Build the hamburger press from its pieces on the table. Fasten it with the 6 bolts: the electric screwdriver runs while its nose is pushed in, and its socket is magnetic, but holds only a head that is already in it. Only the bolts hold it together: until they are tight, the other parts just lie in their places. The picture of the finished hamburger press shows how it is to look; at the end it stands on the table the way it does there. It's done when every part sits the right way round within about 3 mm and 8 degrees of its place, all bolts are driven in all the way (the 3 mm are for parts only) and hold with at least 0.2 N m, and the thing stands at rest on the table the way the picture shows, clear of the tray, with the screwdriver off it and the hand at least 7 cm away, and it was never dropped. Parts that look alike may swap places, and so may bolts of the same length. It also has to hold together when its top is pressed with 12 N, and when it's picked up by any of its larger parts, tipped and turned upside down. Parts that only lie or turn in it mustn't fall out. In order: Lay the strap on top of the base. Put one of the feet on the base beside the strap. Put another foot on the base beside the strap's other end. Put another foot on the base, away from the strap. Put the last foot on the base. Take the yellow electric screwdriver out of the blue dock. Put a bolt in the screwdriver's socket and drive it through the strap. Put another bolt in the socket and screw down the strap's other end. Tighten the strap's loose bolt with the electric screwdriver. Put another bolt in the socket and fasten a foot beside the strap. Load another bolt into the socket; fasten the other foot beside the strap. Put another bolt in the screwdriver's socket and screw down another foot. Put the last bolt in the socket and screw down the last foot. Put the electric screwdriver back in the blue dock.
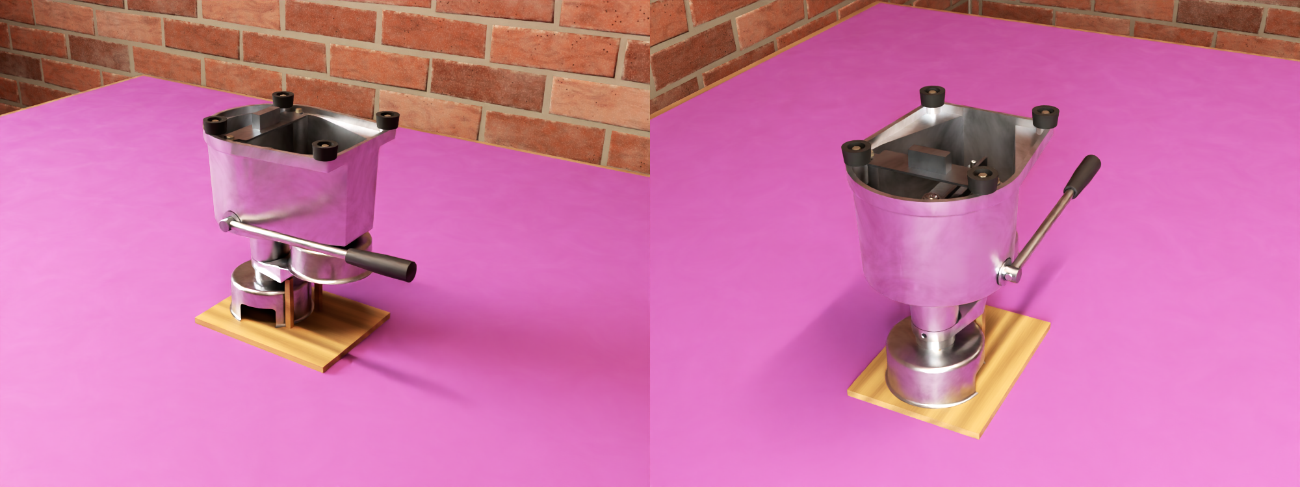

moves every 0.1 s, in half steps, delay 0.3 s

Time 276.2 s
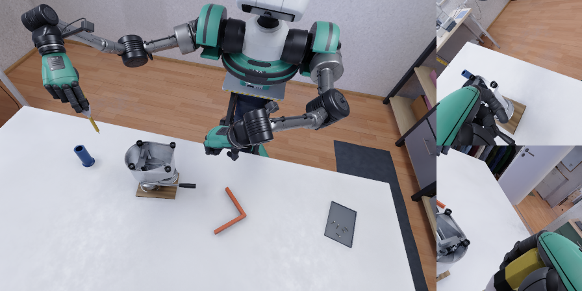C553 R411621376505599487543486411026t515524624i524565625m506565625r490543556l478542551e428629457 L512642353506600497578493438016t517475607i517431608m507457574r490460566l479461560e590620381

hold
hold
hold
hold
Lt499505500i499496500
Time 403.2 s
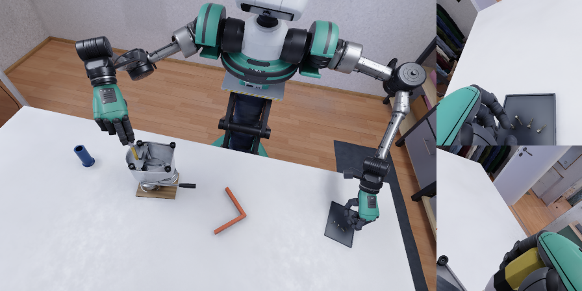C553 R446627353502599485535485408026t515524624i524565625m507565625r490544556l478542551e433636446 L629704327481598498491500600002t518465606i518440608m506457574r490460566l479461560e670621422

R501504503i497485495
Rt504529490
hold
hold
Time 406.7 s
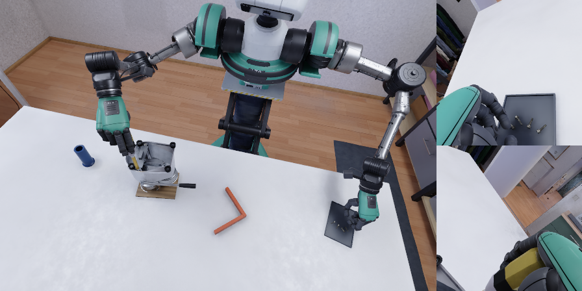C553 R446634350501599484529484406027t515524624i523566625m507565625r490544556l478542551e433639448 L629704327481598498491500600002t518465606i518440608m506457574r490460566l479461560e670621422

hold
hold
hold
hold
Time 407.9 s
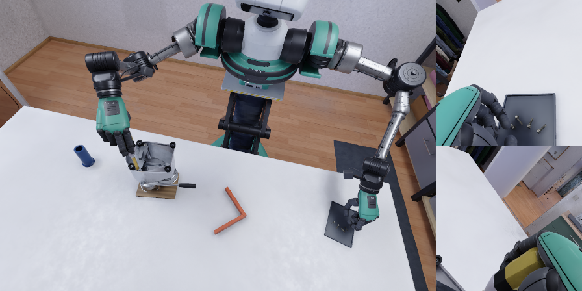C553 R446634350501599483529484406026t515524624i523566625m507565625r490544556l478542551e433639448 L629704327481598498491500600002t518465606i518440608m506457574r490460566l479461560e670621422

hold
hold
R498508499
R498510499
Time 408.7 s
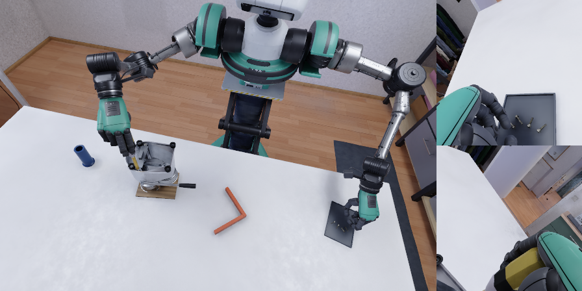C553 R446635350501599483529483406026t514524624i523565625m507565625r490544556l478542551e433639448 L629704327481598498491500600002t518465606i518440608m506457574r490460566l479461560e670621422

R500510500
hold
hold
hold
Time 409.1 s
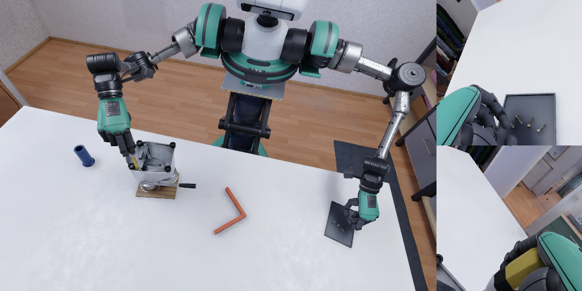C553 R446635350501599483529484406026t514524624i523565625m507565625r490544556l478542551e433639448 L629704327481598498491500600002t518465606i518440608m506457574r490460566l479461560e670621422

hold
R498510499
Rt504528491
hold
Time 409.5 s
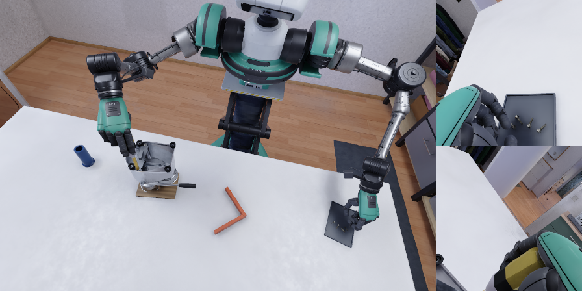C553 R446635350501599483529483406026t514524624i523565625m507565625r490544556l478542551e433639448 L629704327481598498491500600002t518465606i518440608m506457574r490460566l479461560e670621422

hold
R500510500
hold
hold
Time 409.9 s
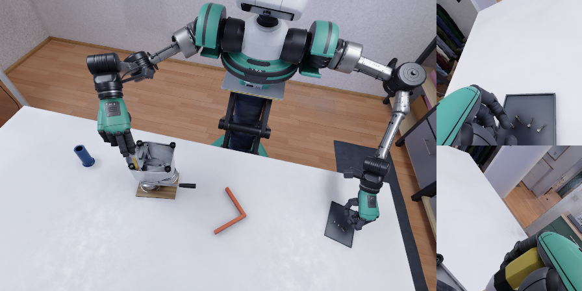C553 R446635350501599483529483406026t515524624i523565625m507565625r490544556l478542551e433640449 L629704327481598498491500600002t518465606i518440608m506457574r490460566l479461560e670621422

hold
hold
Rt507528491i498486496m499486494
Rt509528491
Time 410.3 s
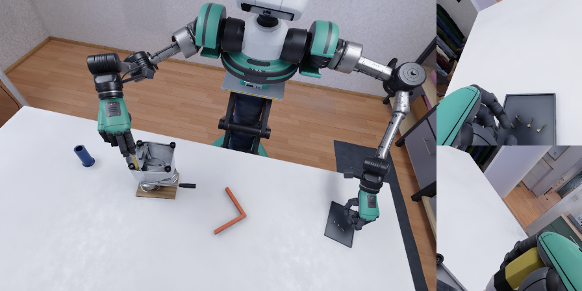C553 R446635350501599483529483406026t515524624i523565625m507565625r490544556l478542551e433640449 L629704327481598498491500600002t518465606i518440608m506457574r490460566l479461560e670621422

R496510500t513528491
hold
hold
Rt505528491i498485495
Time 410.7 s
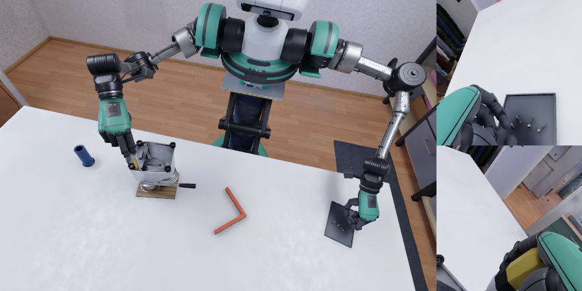C553 R446635350501598483530483406026t512524624i524565625m506565625r490544556l478542551e433640449 L629704327481598498491500600002t518465606i518440608m506457574r490460566l479461560e670621422

R501512498
Rm499488495
R500510500
hold
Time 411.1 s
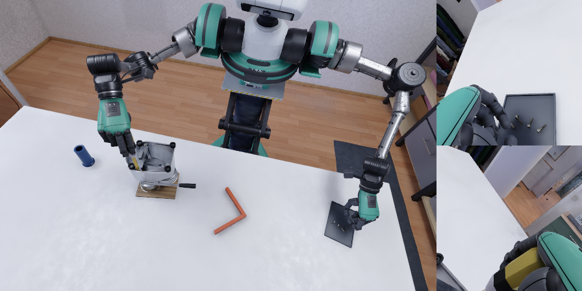C553 R446635350500598483529483406026t516524624i524565625m506564625r490544556l478542551e433640449 L629704327481598498491500600002t518465606i518440608m506457574r490460566l479461560e670621422

Rt504528491m500488495
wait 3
Re513520488
R500508500
R501504498t503528491
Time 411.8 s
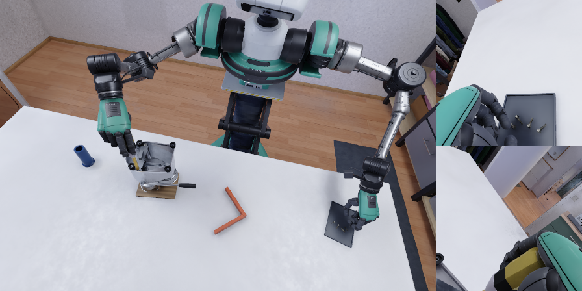C553 R446635350500599483529483406026t516524624i524565625m506564625r490544556l478542551e433640449 L629704327481598498491500600002t518465606i518440608m506457574r490460566l479461560e670621422

R501494498
R500486500
R498474499
R499460497
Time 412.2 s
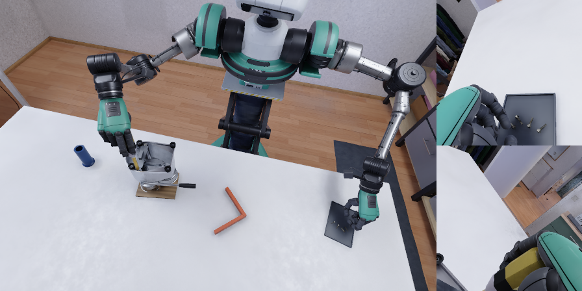C553 R446635350501599483529483406026t515524624i524565625m506564625r490544556l478542551e434642447 L629704327481598498491500600002t518465606i518440608m506457574r490460566l479461560e670621422

R502460501
R502474501
R502486501
R500494500
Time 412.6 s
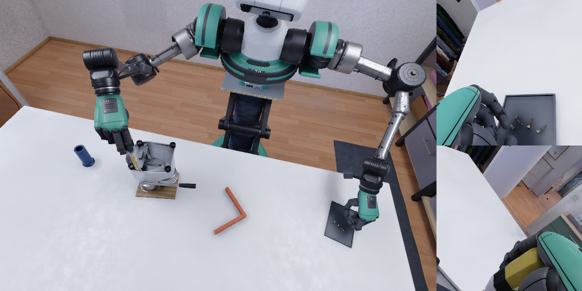C553 R445632350501599483529484406026t515524624i524565625m506564625r490544556l478542551e435639445 L629704327481598498491500600002t518465606i518440608m506457574r490460566l479461560e670621422

hold
hold
hold
hold
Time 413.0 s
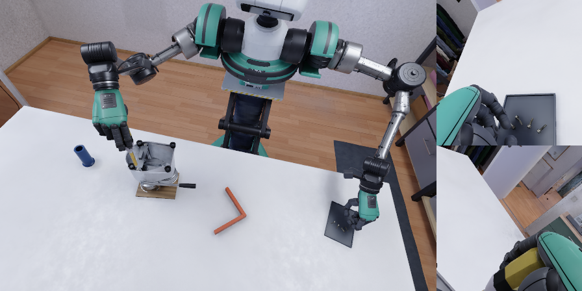C553 R446627350501599484529484406026t515524624i524565625m506564625r490544556l478542551e435638443 L629704327481598498491500600002t518465606i518440608m506457574r490460566l479461560e670621422

hold
Rt502528491
hold
hold
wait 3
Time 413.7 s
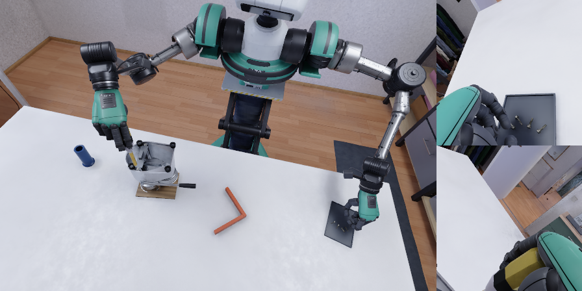C553 R446627350501599484529484406026t515524624i524565625m506564625r490544556l478542551e435638443 L629704327481598498491500600002t518465606i518440608m506457574r490460566l479461560e670621422

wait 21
Rt502528491
hold
hold
hold
hold
hold
hold
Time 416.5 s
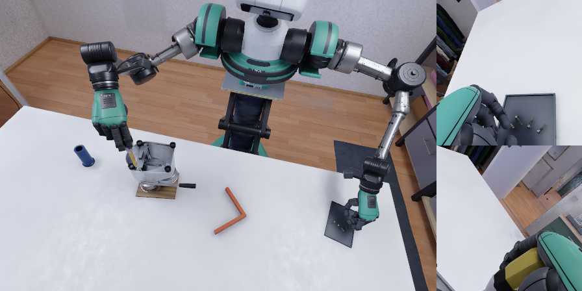C553 R446627350501599484529484406026t514524624i524565625m506565625r490544556l478542551e435638443 L629704327481598498491500600002t518465606i518440608m506457574r490460566l479461560e670621422

hold
hold
Ri497484495
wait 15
Ri499484495
Rt502528491m501489496
hold
hold
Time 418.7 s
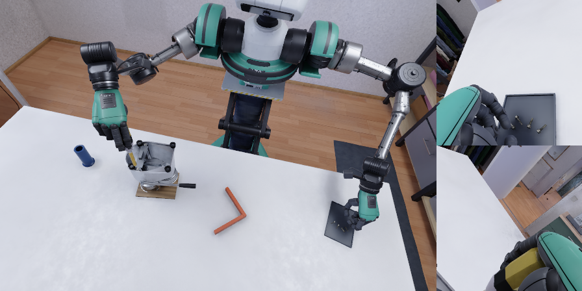C553 R446627350501599484529484406026t514524624i523566626m505565625r490544556l478542551e435638443 L629704327481598498491500600002t518465606i518440608m506457574r490460566l479461560e670621422

Rm499488495
hold
Rt504528491
hold
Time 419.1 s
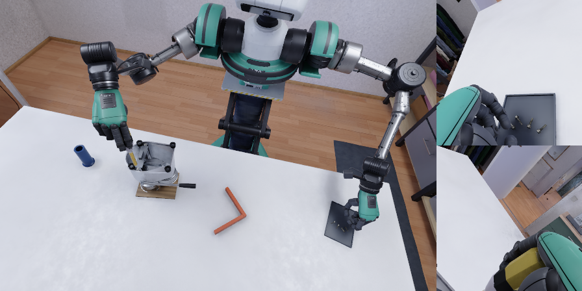C553 R446627350501599484529484406026t514524624i524565626m507565626r490544556l478542551e435638443 L629704327481598498491500600002t518465606i518440608m506457574r490460566l479461560e670621422

hold
hold
hold
hold
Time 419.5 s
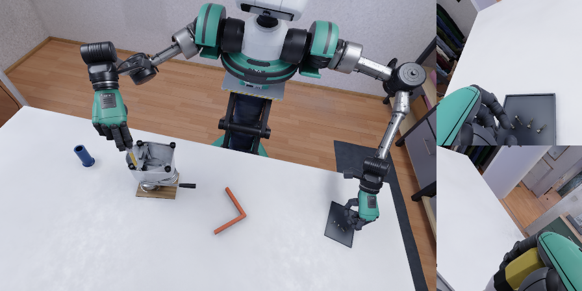C553 R446627350501599484529484406026t514524624i524565626m506565626r490544556l478542551e435638443 L629704327481598498491500600002t518465606i518440608m506457574r490460566l479461560e670621422

Rt504528491
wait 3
Rt504528491
hold
hold
Ri497484494
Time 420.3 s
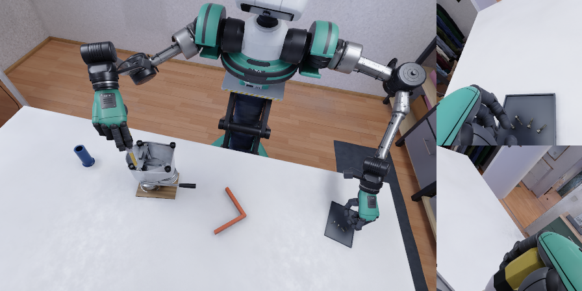C553 R446627350501599484529484406026t514524624i524565626m506565626r490544556l478542551e435638443 L629704327481598498491500600002t518465606i518440608m506457574r490460566l479461560e670621422

hold
hold
Rt504528491
hold
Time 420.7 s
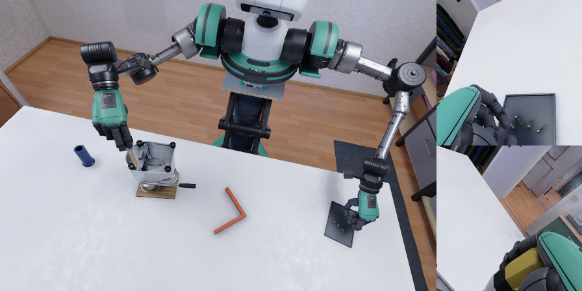C553 R446627350501599484529484406026t515524624i524565625m506565625r490544556l478542551e435638443 L629704327481598498491500600002t518465606i518440608m506457574r490460566l479461560e670621422

hold
hold
hold
hold
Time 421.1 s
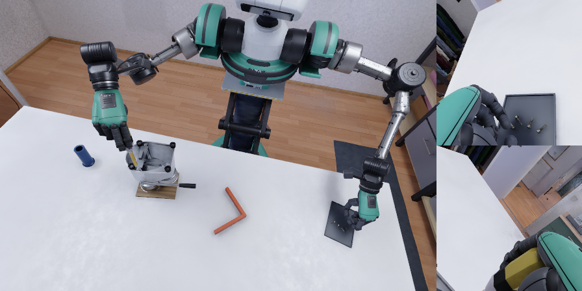C553 R446627350501599484529484406026t515523624i524565625m506565625r490544556l478542551e435638443 L629704327481598498491500600002t518465606i518440608m506457574r490460566l479461560e670621422

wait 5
L500498500500498500500
L499498502500494500500
L499498502500488500500
Rt503528491 L499498502498478499500
L496498500499468497500
L494496500499464497500
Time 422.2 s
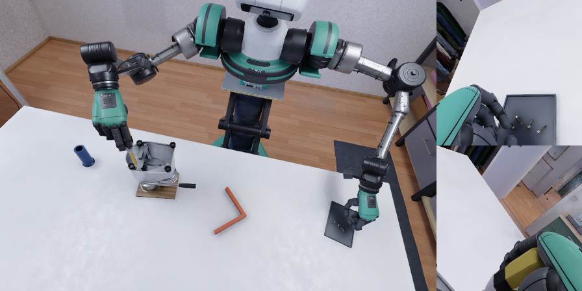C553 R446627350501599484529484406026t515523624i524565625m506565625r490544556l478542551e435638443 L629704327481598498488500599002t518465606i518440608m506457574r490460566l479461560e670621422

L492494499499464497500
L493494502499464497500
L493494502496464499500
L496494500496464499500
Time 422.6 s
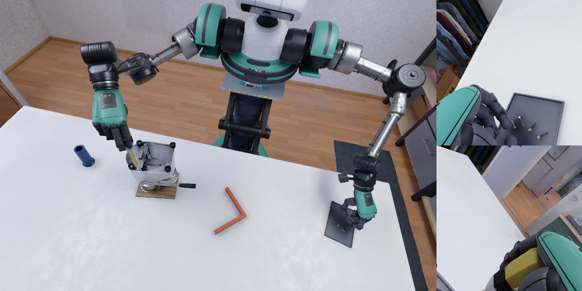C553 R446627350501599484529484406026t515523624i524565625m506565625r490544556l478542551e435638443 L628703327483598493466501594002t518465606i518440608m506457574r490460566l479461560e670622420

L496494500499464497500
L496494500499464497500
L494494498499464497500
L494494498499464497500
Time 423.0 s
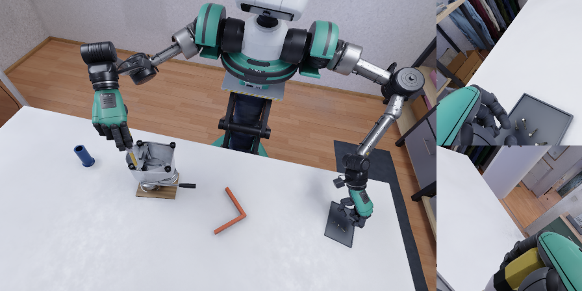C553 R446627350501599484529484406026t515523624i524565625m506565625r490544556l478542551e435638443 L627702327487598487443503582002t518465606i518440608m506457574r490460566l479461560e668623417

L493496497499464497500e475504465
L494496500499464497500
L494494500499464497500
L494496500501464498500
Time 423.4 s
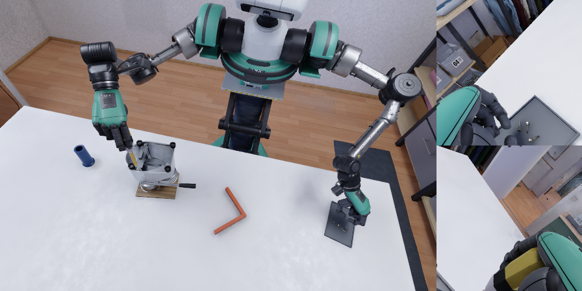C553 R446627350501599484529484406026t515523624i524565625m506565625r490544556l478542551e435638443 L626701326492598484424505564002t518465606i518440608m506457574r490460566l479461560e664625411

L494496500498464499500
L494496500498462499500
L494496500499464497500
L494494498499464497500
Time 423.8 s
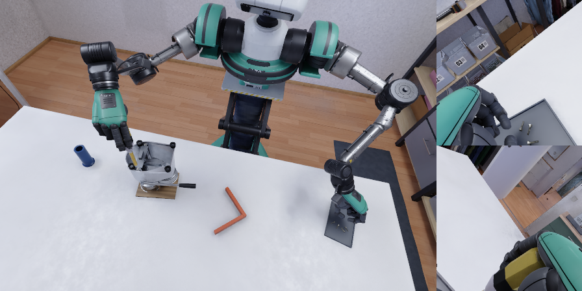C553 R446627350501599484529484406026t515523624i524565625m506565625r490544556l478542551e435638443 L625700326498598481409506542002t518465606i518440608m506457574r490460566l479461560e659626405

L494498498499464497500
Rt502528491 L496508499499468497500e467506474
L496516500501474498500
L499518502500486500500
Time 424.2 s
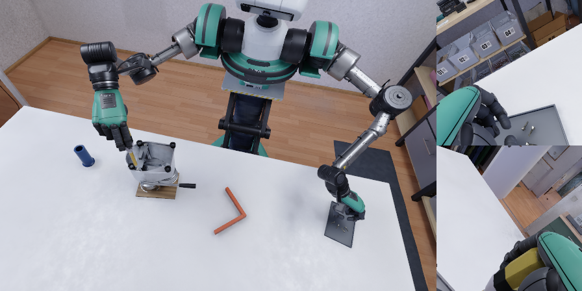C553 R446627350501599484529484406026t515523624i524565625m506565625r490544556l478542551e435638443 L624700325503598480402507520002t518465606i518440608m506457574r490460566l479461560e653628399

Rt503528491 L501518503
L501510503
hold
hold
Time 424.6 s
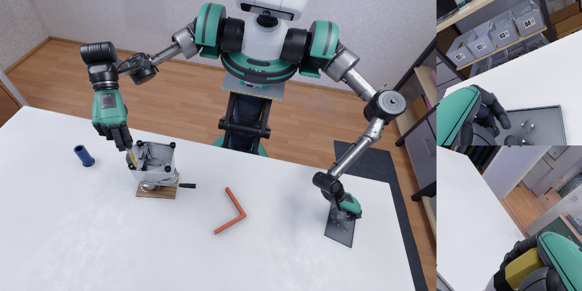C553 R446628349501599484529484406026t514524624i524565625m506565625r490544556l478542551e435638443 L623703325508598481400508501002t518465606i518440608m506457574r490460566l479461560e647630395

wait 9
Rt504528491
hold
hold
hold
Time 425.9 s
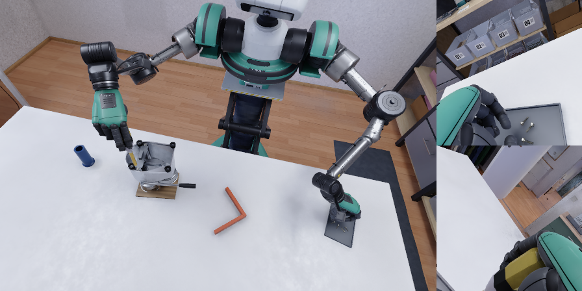C553 R446627350501599484529484406026t514524624i524565625m506565625r490544556l478542551e435638443 L623704325508598481400508502002t518465606i518440608m506457574r490460566l479461560e647631395

Rt503528491
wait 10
Rm500488495
hold
hold
hold
hold
hold
hold
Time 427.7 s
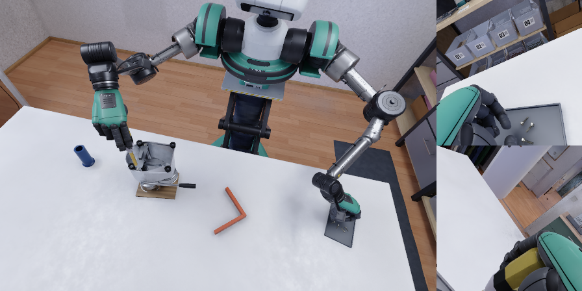C553 R446627350501599484529484406027t515523624i524565625m507565625r490544556l478542551e435638443 L623704325508598481400508502002t518465606i518440608m506457574r490460566l479461560e647631395

hold
hold
hold
hold
hold
hold
hold
hold
hold
hold
hold
Ri498484495
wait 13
L501502496
L505506493
L509516487
Rt504528491 L514524480
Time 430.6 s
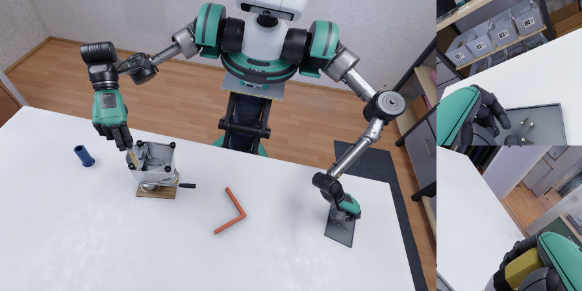C553 R446627350501599484529484406026t515523624i524565625m507565625r490544556l478542551e435638443 L623704325508598481400508502002t518465606i518440608m506457574r490460566l479461560e647631395

L514528480
L510528485
L506524490
L502516494
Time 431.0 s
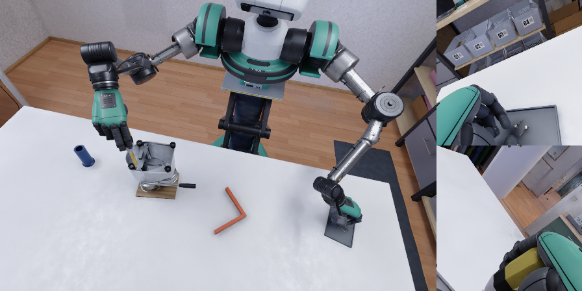C553 R446627350501599484529484406026t515523624i524565625m507565625r490544556l478542551e435638443 L625707323508598481400508502002t518465606i518440608m506457574r490460566l479461560e645632394

L500510500
L501504503
hold
hold
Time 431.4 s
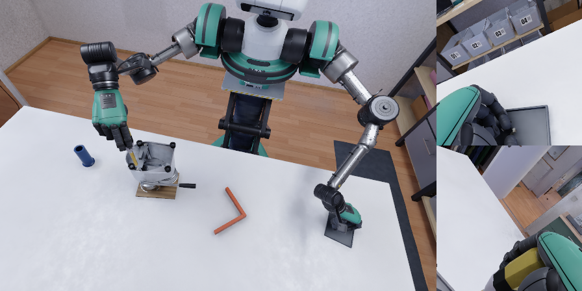C553 R446627350501599484529484406027t516523624i524565625m507565625r490544556l478542551e435638443 L627712320508598481400508502002t518465606i518441608m506457574r490460566l479461560e643634393

Rt503528491
hold
hold
Li499499501
Li499499502
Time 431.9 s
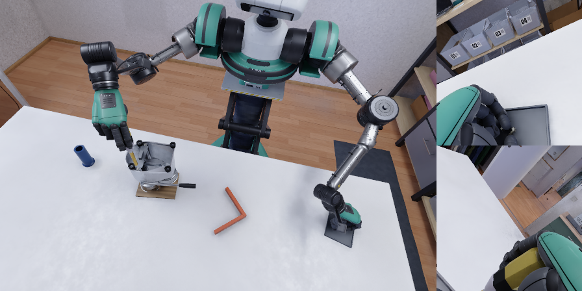C553 R446627350501599484529484406027t516523624i524565625m507565625r490544556l478542551e435638443 L627712320508598481400508502001t518465606i519441607m506457574r490460566l479461560e643635393

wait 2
Lt500498500i500502501
Lt500498499i501502499r500500499l500500499
Rt502528491 Lt500496498i501504498m500500497r500500497l500500498
Lt500494497i501505497l501500497
Lm500500497r500500497
